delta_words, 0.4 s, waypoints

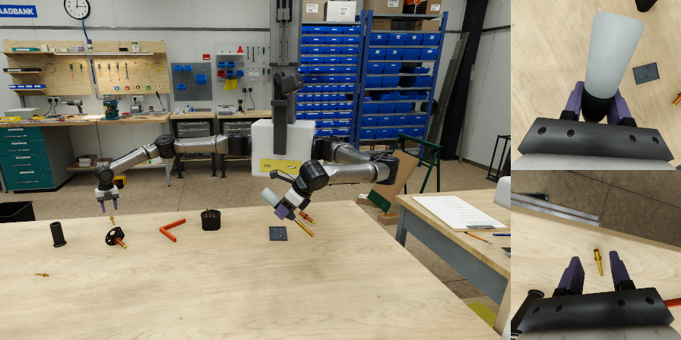R -722 630 1324, 0 100 0, 84 0 54, 43. L 88 446 903, -52 82 24, 42 0 91, 37. Base. Camera 689, 0 32 95, 100 1 0

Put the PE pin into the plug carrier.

R right 1 down 42 cw 1 close 16 L up 1 tipaway 0 close 37 B500500500
